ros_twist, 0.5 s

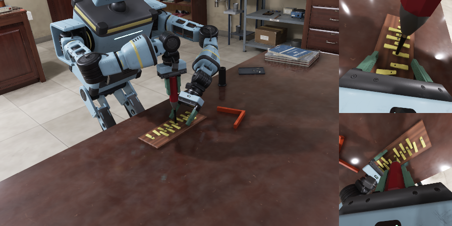R 550 -85 177, 0 0 -100, -35 -94 0, 33. L 548 -59 27, 2 -77 -64, -100 -3 0, 90. Base. Camera 1437 -889 731, -66 58 -48, 69 72 -8

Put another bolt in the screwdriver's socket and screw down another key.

right_twist: {linear: {x: 0.000, y: 0.000, z: 0.010}, angular: {x: 0.00, y: 0.00, z: 0.00}}
right_gripper: {position: 0.000}
left_twist: {linear: {x: 0.000, y: 0.000, z: 0.000}, angular: {x: 0.00, y: 0.00, z: 0.00}}
left_gripper: {position: 0.090}
cmd_vel: {linear: {x: 0.000, y: 0.000}, angular: {z: 0.000}}
